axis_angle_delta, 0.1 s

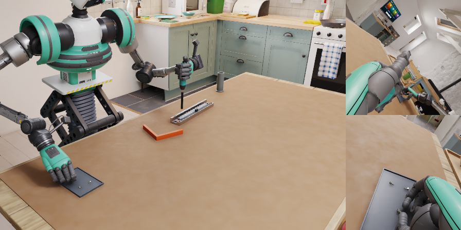R 475 -379 5, 15 19 -97, 98 -16 12, 1, tips 17 35 106, 18 59 108, 6 43 74, -10 40 66, -21 39 60. L 408 201 268, -38 -92 4, -92 38 -1, 0, tips 65 -96 79, 21 -46 81, 5 -43 81, -11 -36 77, -29 -50 77. Base. Camera 1334 -843 658, -60 69 -41, 75 66 1

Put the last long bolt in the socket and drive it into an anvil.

right position: -0.1 -0.1 -0.3; gripper: 0.1; thumb: 0.0 0.0 0.0; index: 0.0 0.0 0.0; middle: 0.0 0.0 0.0; little: 0.0 0.0 0.0
left position: 0.0 0.0 0.0; rotation: 0.92 -0.39 -0.02 0.3; thumb: 0.0 0.0 0.0; index: 0.0 0.0 -0.2; middle: 0.0 -0.1 -0.4; ring: 0.0 -0.1 -0.4; little: 0.0 0.0 0.0
